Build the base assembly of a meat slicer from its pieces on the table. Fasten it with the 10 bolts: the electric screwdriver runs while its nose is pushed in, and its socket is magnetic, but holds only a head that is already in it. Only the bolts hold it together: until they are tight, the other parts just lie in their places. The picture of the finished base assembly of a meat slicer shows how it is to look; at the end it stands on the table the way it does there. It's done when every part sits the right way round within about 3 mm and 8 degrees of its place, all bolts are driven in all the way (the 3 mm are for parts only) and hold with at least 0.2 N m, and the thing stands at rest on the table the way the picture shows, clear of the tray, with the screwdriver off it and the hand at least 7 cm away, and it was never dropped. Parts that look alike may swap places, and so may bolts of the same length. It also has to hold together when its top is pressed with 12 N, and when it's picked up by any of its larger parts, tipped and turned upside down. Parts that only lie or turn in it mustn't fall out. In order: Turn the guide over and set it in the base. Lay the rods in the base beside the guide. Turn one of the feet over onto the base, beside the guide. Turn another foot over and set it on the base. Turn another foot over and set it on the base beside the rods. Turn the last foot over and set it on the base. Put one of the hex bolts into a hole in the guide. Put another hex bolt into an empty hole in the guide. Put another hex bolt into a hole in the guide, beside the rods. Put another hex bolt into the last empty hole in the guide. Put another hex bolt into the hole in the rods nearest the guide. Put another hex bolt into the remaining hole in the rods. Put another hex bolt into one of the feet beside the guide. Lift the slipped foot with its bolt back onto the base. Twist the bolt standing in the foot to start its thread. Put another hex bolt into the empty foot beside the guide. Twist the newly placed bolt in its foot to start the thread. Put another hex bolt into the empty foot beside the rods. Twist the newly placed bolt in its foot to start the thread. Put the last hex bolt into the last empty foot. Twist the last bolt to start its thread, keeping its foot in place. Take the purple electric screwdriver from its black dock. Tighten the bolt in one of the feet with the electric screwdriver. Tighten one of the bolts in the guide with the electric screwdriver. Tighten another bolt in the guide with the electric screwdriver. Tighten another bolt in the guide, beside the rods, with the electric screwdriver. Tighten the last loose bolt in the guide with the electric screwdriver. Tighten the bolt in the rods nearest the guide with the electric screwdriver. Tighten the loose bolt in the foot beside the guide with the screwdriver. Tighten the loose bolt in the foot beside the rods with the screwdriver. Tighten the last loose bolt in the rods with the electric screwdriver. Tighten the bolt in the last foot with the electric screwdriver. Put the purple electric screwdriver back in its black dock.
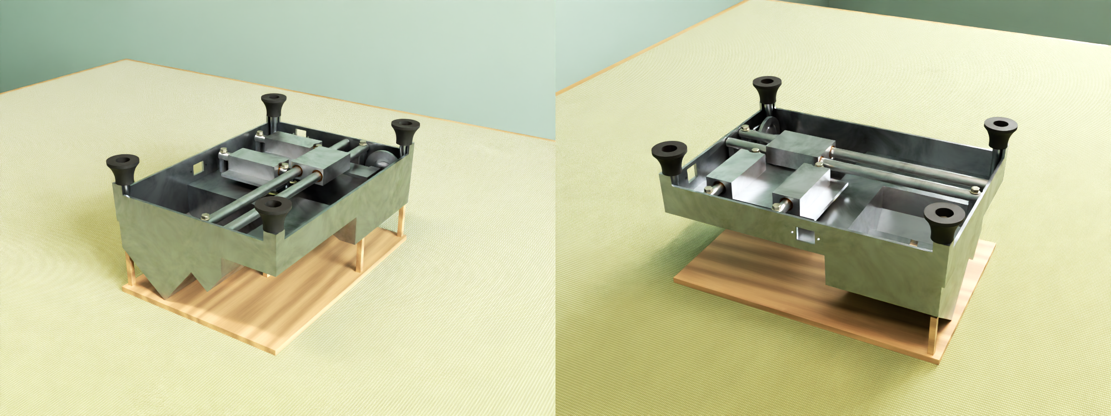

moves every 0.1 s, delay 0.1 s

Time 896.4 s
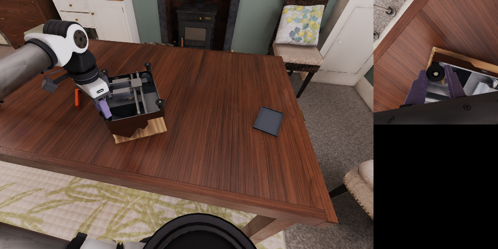C548 R435598351500600501426499567031e421544262 E511548

R500500499
R502500499
R501500500
R499500502
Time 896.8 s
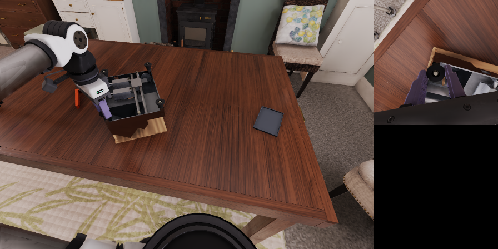C548 R435598351500600501426499567031e421544261 E511548

R498500501
R499500498
R501500498
R502500501
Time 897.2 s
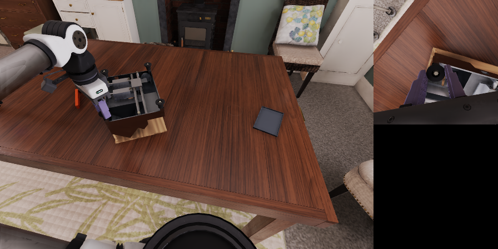C548 R435598350500600501426499567031e421544261 E511548

hold
R499500501
R499501500
R500501500500500500515
